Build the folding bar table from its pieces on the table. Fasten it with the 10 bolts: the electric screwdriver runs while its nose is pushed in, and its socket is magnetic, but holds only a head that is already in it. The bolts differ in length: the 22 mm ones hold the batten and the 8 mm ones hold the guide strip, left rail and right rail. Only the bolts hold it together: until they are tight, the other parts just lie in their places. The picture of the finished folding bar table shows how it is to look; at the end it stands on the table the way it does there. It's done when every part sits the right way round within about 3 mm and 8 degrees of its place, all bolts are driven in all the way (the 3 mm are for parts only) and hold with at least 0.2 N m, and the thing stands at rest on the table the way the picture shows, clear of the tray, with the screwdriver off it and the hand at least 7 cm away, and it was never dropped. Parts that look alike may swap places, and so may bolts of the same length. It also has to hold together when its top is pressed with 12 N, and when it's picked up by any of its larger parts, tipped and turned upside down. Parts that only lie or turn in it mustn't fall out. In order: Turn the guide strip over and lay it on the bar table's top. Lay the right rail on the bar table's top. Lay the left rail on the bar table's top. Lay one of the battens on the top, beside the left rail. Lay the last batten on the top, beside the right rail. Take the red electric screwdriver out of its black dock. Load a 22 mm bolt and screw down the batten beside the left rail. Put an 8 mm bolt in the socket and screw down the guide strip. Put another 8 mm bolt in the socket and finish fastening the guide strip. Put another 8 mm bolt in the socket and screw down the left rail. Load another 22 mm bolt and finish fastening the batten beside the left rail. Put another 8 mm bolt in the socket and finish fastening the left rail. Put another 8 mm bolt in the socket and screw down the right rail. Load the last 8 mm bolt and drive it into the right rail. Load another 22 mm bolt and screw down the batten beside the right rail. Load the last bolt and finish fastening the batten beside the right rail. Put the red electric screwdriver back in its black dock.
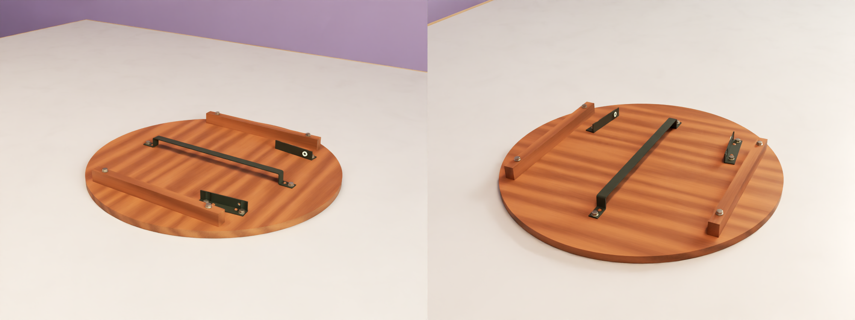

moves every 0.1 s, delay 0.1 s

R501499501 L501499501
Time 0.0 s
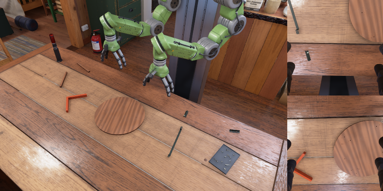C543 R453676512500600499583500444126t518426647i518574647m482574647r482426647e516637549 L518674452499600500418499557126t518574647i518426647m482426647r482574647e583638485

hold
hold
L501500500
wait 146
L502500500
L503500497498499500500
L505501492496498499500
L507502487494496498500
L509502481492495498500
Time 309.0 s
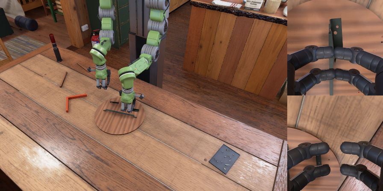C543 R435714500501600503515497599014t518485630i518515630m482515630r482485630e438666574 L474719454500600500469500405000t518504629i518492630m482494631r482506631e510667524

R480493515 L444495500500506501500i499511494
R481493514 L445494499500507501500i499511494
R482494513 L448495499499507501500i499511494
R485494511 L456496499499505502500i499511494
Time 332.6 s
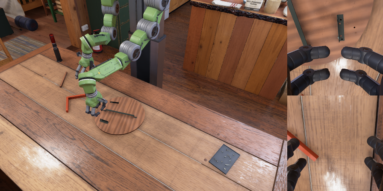C543 R397712530473596500562518576114t518434647i518564648m482564647r482436648e438670603 L433718450505599510450511414014t518515630i518485631m482485630r482515631e481650502

R464504533495525513500t500498500
R464504532495525514500
R463504532495525514500t500500501
R463504531495525514500t500501500
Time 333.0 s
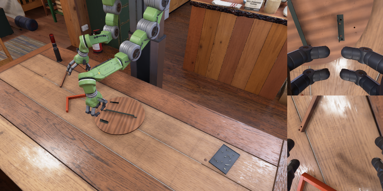C543 R383713542459591504579533552121t518431647i518568647m482568646r482432647e441671608 L433718450505599510450511414014t518515630i518485631m482485630r482515631e481650502

R464504530496524513500
R469503527496522512500
R474502523497518510500
R481502518498513508500
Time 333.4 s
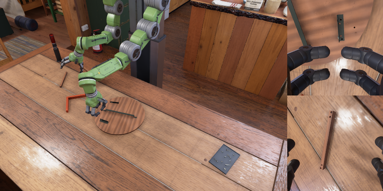C543 R368714555447584514584550521120t518432647i518568647m482568646r482432647e443672610 L433718450505599510450511414014t518515630i518485631m482485630r482515631e481650502

R487501512499509506500
R494500506499505503500
R498500503
hold
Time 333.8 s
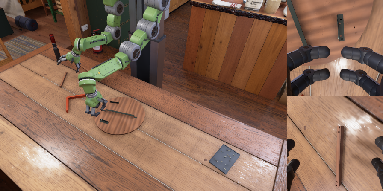C543 R361715560443580520582557508120t518432647i518568647m482568646r482432647e444672609 L433718450505599510450511414014t518515630i518485631m482485630r482515631e481650502

hold
R501499500
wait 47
Rt500502500i500499500m500498500r500501500
R498502501498500497500t500507500i500493500m500492500r500507500
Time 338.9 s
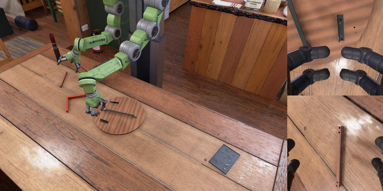C543 R361715560443580520582557508119t518433647i518568647m482567646r482432647e444673609 L433718450505599510450511414014t518515630i518485631m482485630r482515631e481650502

R494505502497500492500t500512500i500488500m500487500r500512500e496504491
R487510503494500483500t500510500i500489500m500488500r500511500
R481515504491499474500t500507500i500489500m500488500r500511500
R477518505489499470500t500504500i500488500m500487500r500511500
